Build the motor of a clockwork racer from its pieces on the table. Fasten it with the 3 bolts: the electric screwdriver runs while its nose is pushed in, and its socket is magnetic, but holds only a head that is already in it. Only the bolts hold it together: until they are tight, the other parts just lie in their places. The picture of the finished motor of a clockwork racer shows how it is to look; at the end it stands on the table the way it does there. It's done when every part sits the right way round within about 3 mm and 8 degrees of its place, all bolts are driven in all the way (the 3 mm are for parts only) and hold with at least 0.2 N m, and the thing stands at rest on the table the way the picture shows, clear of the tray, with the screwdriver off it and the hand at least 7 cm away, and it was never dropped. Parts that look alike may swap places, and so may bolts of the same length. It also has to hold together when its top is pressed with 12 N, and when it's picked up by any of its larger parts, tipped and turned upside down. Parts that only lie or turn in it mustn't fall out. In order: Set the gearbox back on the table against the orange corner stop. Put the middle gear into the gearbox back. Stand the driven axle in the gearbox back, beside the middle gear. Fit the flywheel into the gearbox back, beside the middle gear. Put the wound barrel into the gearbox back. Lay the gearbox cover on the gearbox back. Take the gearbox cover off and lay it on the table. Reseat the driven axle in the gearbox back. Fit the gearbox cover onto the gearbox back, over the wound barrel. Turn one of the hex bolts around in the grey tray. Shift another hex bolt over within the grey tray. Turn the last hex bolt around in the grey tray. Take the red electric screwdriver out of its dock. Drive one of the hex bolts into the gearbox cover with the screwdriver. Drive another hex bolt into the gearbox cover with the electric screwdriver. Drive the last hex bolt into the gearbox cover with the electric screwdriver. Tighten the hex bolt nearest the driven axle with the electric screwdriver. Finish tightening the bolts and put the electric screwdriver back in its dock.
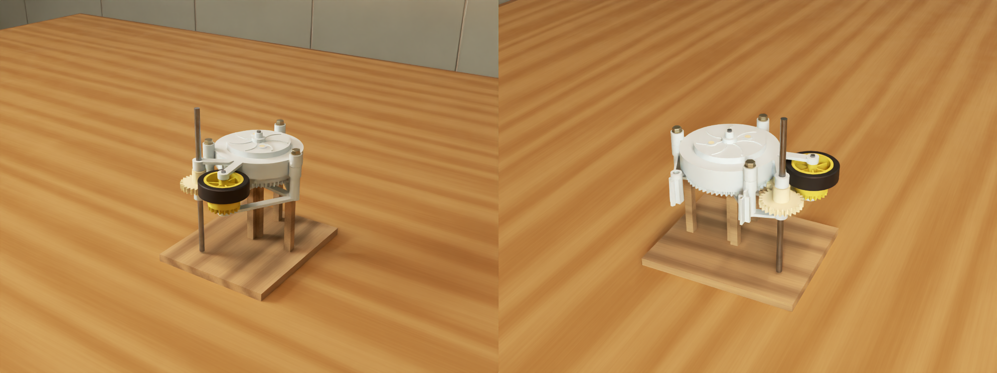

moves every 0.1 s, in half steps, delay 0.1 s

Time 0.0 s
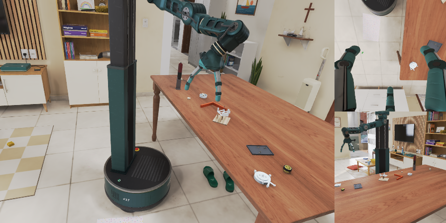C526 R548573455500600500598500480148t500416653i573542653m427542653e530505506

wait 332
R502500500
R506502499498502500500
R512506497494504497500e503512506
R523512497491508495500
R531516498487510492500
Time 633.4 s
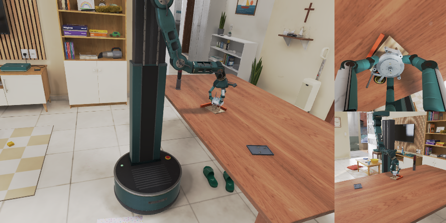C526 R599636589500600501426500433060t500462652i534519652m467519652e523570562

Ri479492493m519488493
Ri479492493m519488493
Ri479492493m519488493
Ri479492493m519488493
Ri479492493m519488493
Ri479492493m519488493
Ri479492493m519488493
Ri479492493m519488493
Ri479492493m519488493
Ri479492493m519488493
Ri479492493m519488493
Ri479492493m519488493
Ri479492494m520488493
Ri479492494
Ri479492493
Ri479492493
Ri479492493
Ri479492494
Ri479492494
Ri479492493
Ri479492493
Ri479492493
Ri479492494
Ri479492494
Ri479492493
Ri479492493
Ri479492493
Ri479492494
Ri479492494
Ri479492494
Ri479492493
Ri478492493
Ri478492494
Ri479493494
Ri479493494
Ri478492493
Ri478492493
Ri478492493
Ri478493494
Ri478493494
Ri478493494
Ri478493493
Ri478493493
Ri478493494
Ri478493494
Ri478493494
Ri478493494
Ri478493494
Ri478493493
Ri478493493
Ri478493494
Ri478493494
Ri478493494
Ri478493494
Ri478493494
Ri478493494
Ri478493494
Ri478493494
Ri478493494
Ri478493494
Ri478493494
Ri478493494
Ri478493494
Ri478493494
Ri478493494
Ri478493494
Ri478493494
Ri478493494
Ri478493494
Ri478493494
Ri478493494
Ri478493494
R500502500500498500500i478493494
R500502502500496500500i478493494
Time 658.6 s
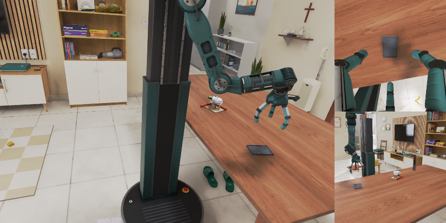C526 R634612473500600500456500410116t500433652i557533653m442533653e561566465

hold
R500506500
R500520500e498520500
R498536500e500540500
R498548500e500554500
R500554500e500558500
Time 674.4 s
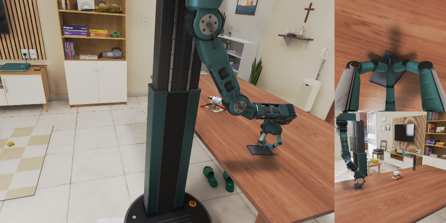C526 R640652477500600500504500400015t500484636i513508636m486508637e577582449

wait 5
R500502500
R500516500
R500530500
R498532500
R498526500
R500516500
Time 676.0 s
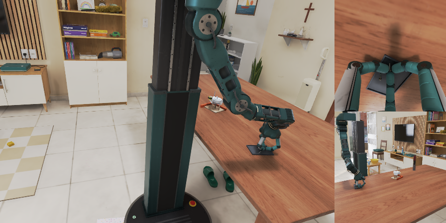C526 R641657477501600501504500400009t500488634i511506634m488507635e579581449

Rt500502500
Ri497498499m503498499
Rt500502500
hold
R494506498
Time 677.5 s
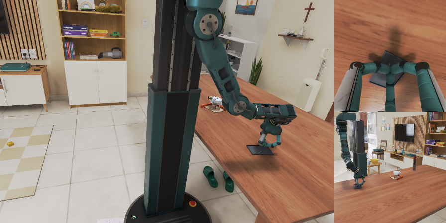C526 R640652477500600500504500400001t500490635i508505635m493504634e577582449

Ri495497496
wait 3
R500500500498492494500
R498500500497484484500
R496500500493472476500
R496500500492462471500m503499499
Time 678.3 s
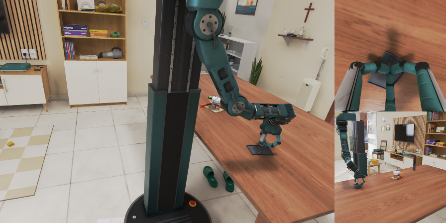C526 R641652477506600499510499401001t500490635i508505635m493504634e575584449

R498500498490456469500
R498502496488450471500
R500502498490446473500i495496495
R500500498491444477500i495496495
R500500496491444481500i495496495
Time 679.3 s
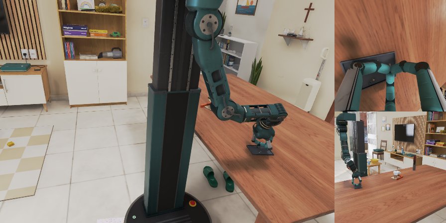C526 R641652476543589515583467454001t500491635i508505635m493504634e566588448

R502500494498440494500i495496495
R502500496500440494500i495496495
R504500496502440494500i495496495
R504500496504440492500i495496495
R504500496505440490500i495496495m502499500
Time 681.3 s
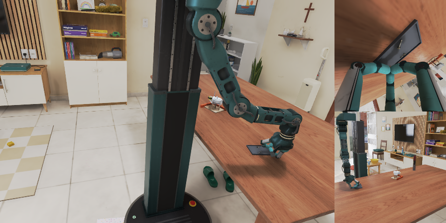C526 R643652473493579561465440572001t500491634i508505634m492505636e576583445

R502498500484450469500i495496495m504499497
R502498502482450471500i495496495m504499497
R500500502478452473500m504499497
R500498502474452472500m504499497
R500498502471452476500m504499497
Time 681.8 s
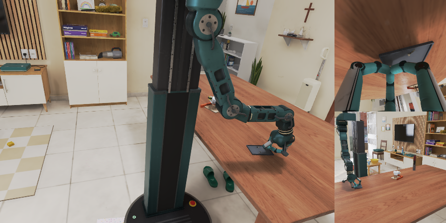C526 R643652473491590543421467552001t500491634i508505634m492505636e570586447

R500500502469452478500m504499497
R500500502469456482500m504499497
R500500502471462486500m504499497
R502502502475470488500m504499497
R500506500480476493500m504499497
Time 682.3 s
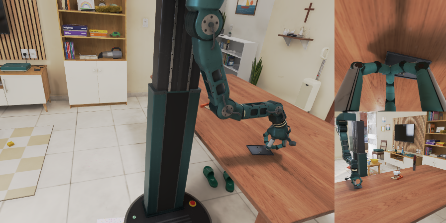C526 R644652472497599513402494518001t500491634i508504634m492505635e565588451

R498512500486484495500m505499496
R498518500492492498500t500501499m505499496
R500520500496496500500m505499497
R502518502498498500500i495497496m505499497
R500512502m505499497
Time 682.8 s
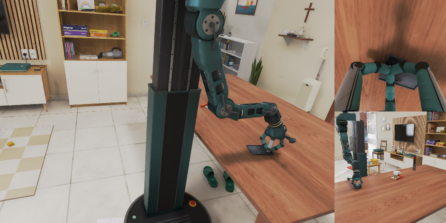C526 R644656472500600500400500504001t500491634i508504634m492505635e564588452

R498504500i496498497m503499498
Rt500501500i499499499m501500499
Rt500499500i501500500m499500500
Ri501501500m499501500
Rt500497500i502501500m498501500
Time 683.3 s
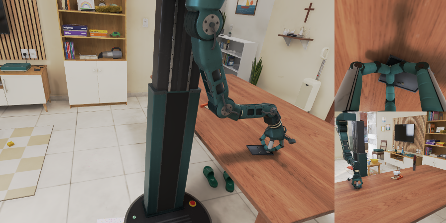C526 R644657472500600500400500504002t500491634i508505634m492505635e564588453

Rt500497501i502501500m498501500
Rm498501500
Rt500497502
Rt500497502
hold
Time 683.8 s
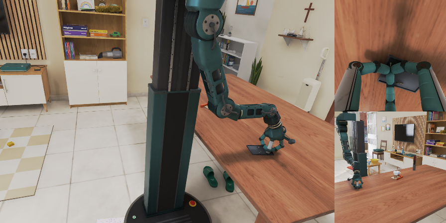C526 R644657472500600500400500504006t500489633i510506634m490506635e564588453

Rt500497503
Rt500496503
hold
Rt500496503
hold
Rt500496504
hold
R502496500
R500486500
R500478500t500497502i501500500m499501500
R498472502500504500500t500500499i502501501m498501501
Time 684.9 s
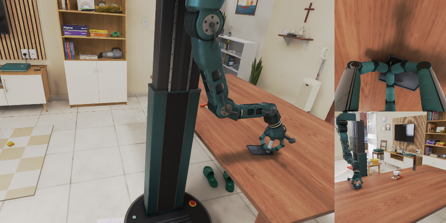C526 R644655472500600500400500504009t500485636i510506634m489506635e564588452

R494474504500510500500i503501502m498501501
R488482505500516500500t500501499m498501501
R484488507500522500500i502501502
R481490511500528500500t500500501
R477490513500532500500
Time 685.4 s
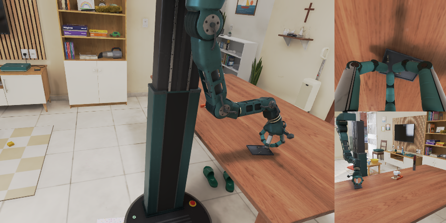C526 R641650473500600500401500516013t500485636i513507636m487507636e562589453

R475490513500532502500
R475490513500532502500
R477490513500532500500
R479494511500528500500
R481496509500524502500
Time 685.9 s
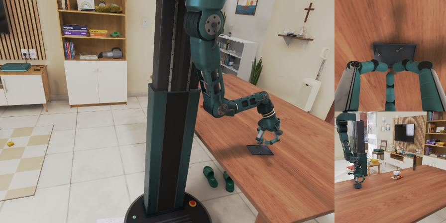C526 R635647477501600500411500545014t500485637i513508636m487508636e560590455

R486498507498518502500
R492506506500512500500
R494510504500508500500
hold
hold
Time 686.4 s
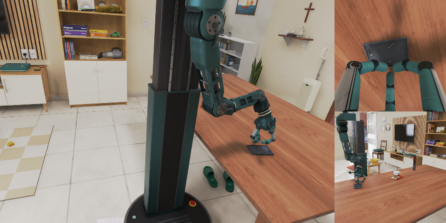C526 R631648479500600500419500558014t500485637i513508636m487508636e559589457

hold
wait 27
R500502500
R500512498
R502524496
R502528496
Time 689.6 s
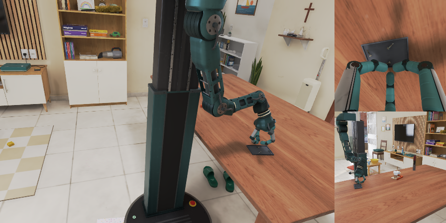C526 R631650478500600500419500558014t500485637i513508636m487508636e559589457

R502526498500498500500
R500522498
R500518498
R500510498
R500504496
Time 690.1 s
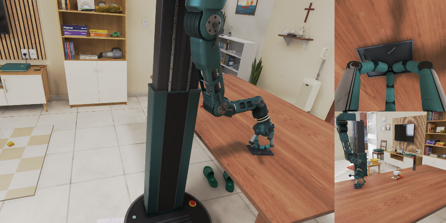C526 R632656478500600500418500558014t500485637i513508636m487508636e560589457

hold
R500502496
R500502494
hold
R498504498
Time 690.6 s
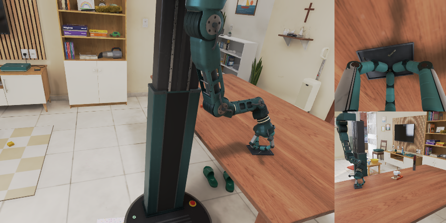C526 R632656477500600500418500558014t500485637i513508636m487508636e560589457

R500508500
R500510500m499501501
R498510498
Rt500501500
hold
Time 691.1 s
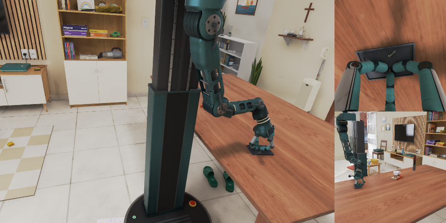C526 R632657477501600501418500558013t500485636i513508636m488507634e560589457

Rt500502498i497498498m501500500
Rt500504498i494497497m504498499
Rt500505497i493496496m505497498
hold
Rt500503499i496498498m503498500
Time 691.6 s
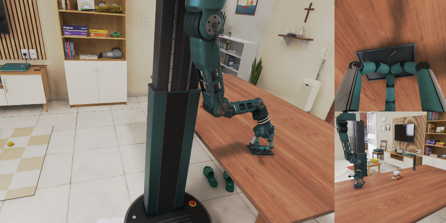C526 R632657477500600501418500558003t500489634i508505633m492505632e560589456

hold
hold
R498504500t500503499m504498499
R498500500i497498499
R498496500m504498498
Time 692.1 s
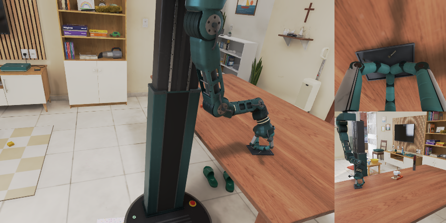C526 R632657477500600500418500558002t500490634i507504634m492505633e560589456

R498492500
R500486500
R500482500
R500480500
R502480500
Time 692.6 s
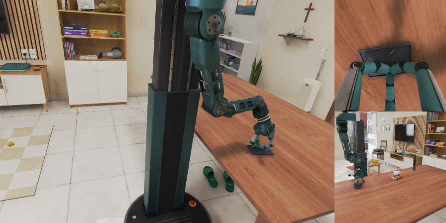C526 R632654477500600500418500558002t500490635i507504634m492505634e559590456

R500486500
R500492500
hold
Rm504498497
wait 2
Rm504497496
R508500504
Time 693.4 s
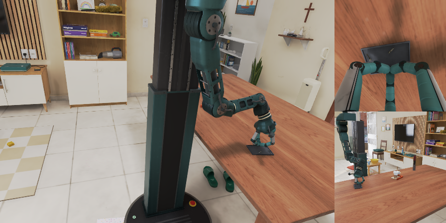C526 R632651477500600500418500558002t500490635i507504634m492505634e559590456

R523500511500496500500
R531502516500494500500
R531506516500496500500
R521510511500496500500
R512514505
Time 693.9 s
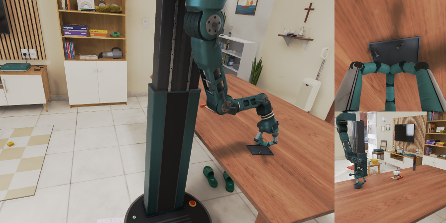C526 R637652479500600500417500556002t500490635i507504634m492505634e565587459

R504518500
R500518500m505497496
R500514500
R500508500
Rt500501499i498499499m502499498
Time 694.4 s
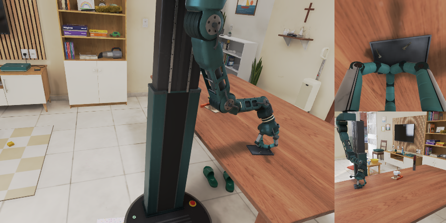C526 R639656480500600500416500554002t500490635i507504634m492505634e567586460

Rt500501500i499500500m501500500
Rt500499500i501501500m499501500
Rt500498500i502501500m498501500
Rt500497500i503501500m497501500
hold
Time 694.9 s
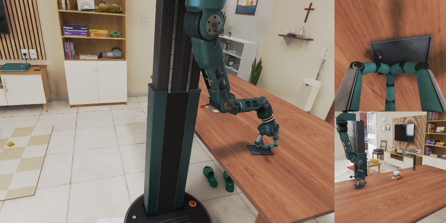C526 R639657480500600500416500554002t500490635i508504634m492505634e567586460

hold
hold
Rm499501501
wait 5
Rm498501501
hold
R500494500
R500480500
R500472498500504500500t500498501i502501501
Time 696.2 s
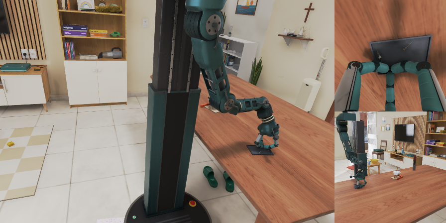C526 R639656480500600500416500554009t500487635i510506635m488507634e567586460

R496472498500508500500i503502501m499501501
R494478494500514500500t500498501m499501502
R495486490500522500500i502501501
R493490486500528500500
R491492485500534500500t500499500
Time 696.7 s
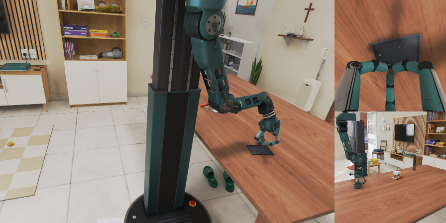C526 R638650479500600500421500561013t500485636i513507635m487507636e566586460

R489494483500536502500
R489492481500536502500
R487492481500538500500
R487492483500538500500
R487492483500536502500
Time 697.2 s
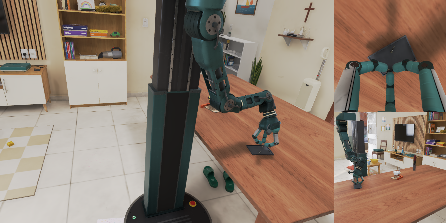C526 R635648474500600500448500585014t500484636i513508636m487508636e567586460

R491492483498536502500
R491492483498534500500
R491494485500528500500
R493500488500522500500
R494508492500516500500
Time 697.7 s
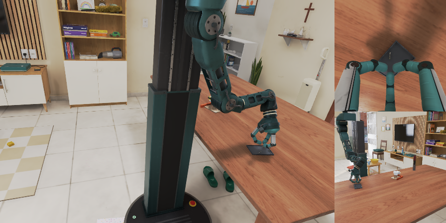C526 R632646470500600500476500597014t500484636i513508636m487508636e568585459

R496510496500510502500
hold
hold
hold
hold
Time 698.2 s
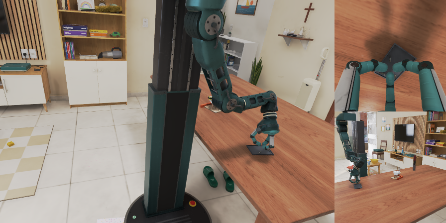C526 R631647469500600500486500599014t500484636i513508636m487508636e569585459

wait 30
R500502500
R500512502
R502524504
R502530504
R500530502
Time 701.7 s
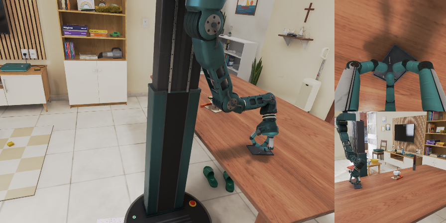C526 R632651469499600500486500599014t500484636i513508636m487508636e570584459

R500524500
R500518500500498498500
R500512502
hold
R500502504
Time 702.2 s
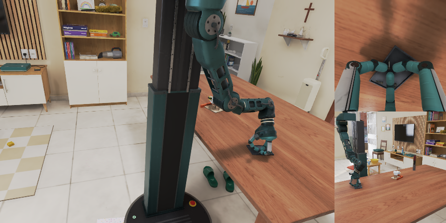C526 R632656470500600500485500599014t500484636i513508636m487508636e571584460

R500502504
R500502504
R500504504t500500501
R500506502
R498508500
